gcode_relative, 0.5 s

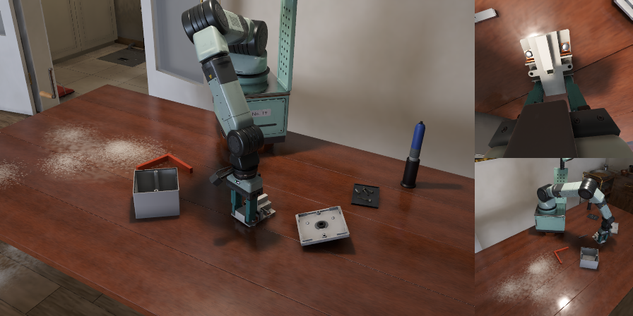R 131 456 30, 0 0 -100, -46 89 0, 47. Camera 419 1519 820, -21 -85 -49, -97 24 1

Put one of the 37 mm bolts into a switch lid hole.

G91 G1 X-7.2 Y0.8 Z42.2 A-0.4 B-0.2 C-1.0 S46.7
